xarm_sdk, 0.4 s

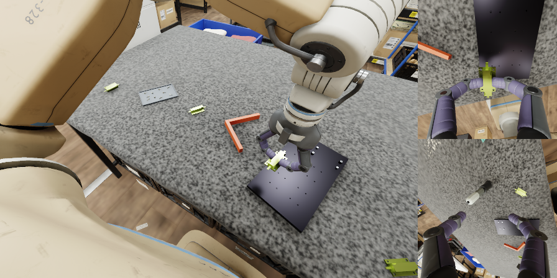R 393 -373 310, 34 1 -94, -82 50 -29, 80, tips 0 -49 146, 0 48 146. L 370 22 105, 1 -1 -100, -24 -97 0, 10, tips 0 14 129, 0 -13 130. Base. Head 33 51. Camera 102 36 459, 53 34 -78, 54 -84 -1
right.set_servo_cartesian([392.9, -373.5, 310.1, -162.7, 10.3, -118.3])
right.set_gripper_position(542)
right.move_thumb(0.0, -48.6, 145.9)
right.move_index(0.0, 48.4, 146.3)
left.set_servo_cartesian([370.1, 22.0, 104.9, 179.8, -0.5, -14.0])
left.set_gripper_position(64)
left.move_thumb(0.0, 13.6, 129.5)
left.move_index(0.0, -12.6, 130.1)
base.move(0.0, 0.0, 0.0)
head.move(32.6, 51.1)

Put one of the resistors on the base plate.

right.set_servo_cartesian([393.3, -370.7, 311.1, -162.7, 10.2, -118.3])
right.set_gripper_position(543)
right.move_thumb(0.0, -49.4, 146.0)
right.move_index(0.0, 48.9, 146.4)
left.set_servo_cartesian([371.1, 24.0, 105.1, 179.8, -0.5, -14.0])
left.set_gripper_position(0)
left.move_thumb(0.0, 10.4, 128.3)
left.move_index(0.0, -7.7, 127.7)
base.move(-0.6, -34.6, -0.2)
head.move(32.5, 51.1)
